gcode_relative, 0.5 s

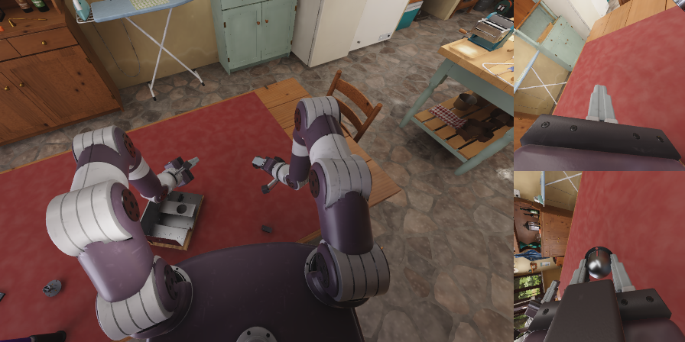R 522 -88 938, 70 46 -55, -17 -64 -75, 41. L 546 172 972, 78 -43 -45, -61 -40 -68, 0. Base. Camera 12 -8 1692, 53 -7 -84, -13 -99 0

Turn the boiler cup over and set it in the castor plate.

T1 G91 G1 X-42.1 Y41.6 Z33.6 A18.4 B-2.8 C16.4 S31.2
T2 G91 G1 X-41.2 Y-57.4 Z20.7 A6.5 B-18.7 C-31.1 S0.0
